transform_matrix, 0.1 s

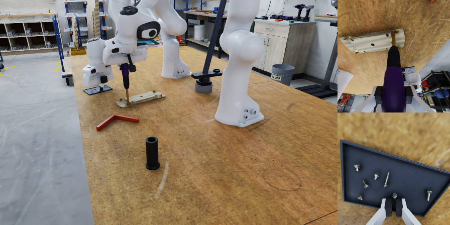R 567 -226 17, 0 0 -100, -82 -57 0, 6. L 468 56 207, 4 -44 -90, 100 9 0, 34. Camera 692 1173 509, -33 -84 -44, -93 37 0
right matrix: 0.573 -0.820 0.001 0.567 -0.820 -0.573 -0.002 -0.226 0.002 0.000 -1.000 0.017; gripper: 0.006
left matrix: -0.077 0.996 0.035 0.468 0.895 0.085 -0.437 0.056 -0.438 -0.002 -0.899 0.207; gripper: 0.034

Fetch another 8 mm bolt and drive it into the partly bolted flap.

right matrix: 0.573 -0.820 0.002 0.567 -0.820 -0.573 -0.002 -0.226 0.003 0.000 -1.000 0.017; gripper: 0.008
left matrix: -0.073 0.996 0.041 0.467 0.899 0.084 -0.430 0.057 -0.432 0.005 -0.902 0.207; gripper: 0.000
